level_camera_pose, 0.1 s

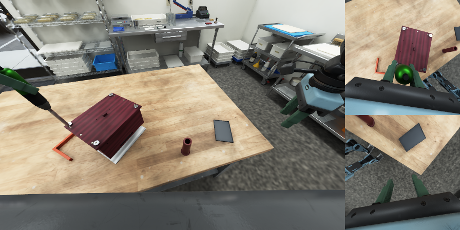R 365 286 232, 0 100 0, 49 0 87, 50. L -407 198 268, 21 90 38, 87 0 -49, 32. Base. Camera 1349, 0 77 64, 100 0 0
R591572308500600500549500587050 L398549317521590538587500451032 B500500500

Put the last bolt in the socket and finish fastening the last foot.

L398549317521590538587500451000
